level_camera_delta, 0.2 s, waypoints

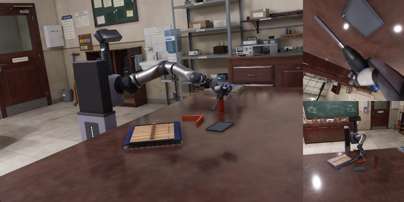R 374 324 1655, 70 -19 -69, 43 89 18, 0, tips 12 50 97, 17 40 99, 4 30 99, -9 39 95. Base. Camera 526, -2 20 98, 99 11 0

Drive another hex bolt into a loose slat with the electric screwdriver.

R512536537500477514500t508511495i499497500m500498499r500499500 B500500500
